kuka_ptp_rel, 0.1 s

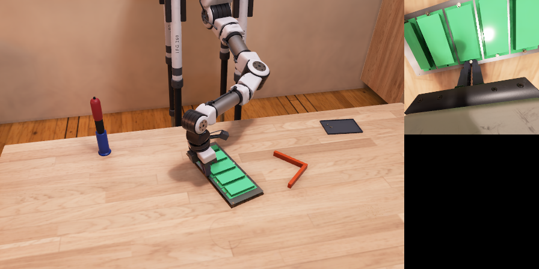R joints -17 70 83 72 -65 -101 -161, 803 -161 31, -6 19 -98, 95 30 0, 6. Torso joints 658. Base. Camera 1745 -377 894, -79 17 -59, 20 98 0

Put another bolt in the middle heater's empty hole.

PTP_REL {A1 -0.17, A2 -0.12, A3 0.05, A4 0.12, A5 0.10, A6 0.05, A7 0.04}
GRIP(0.3)
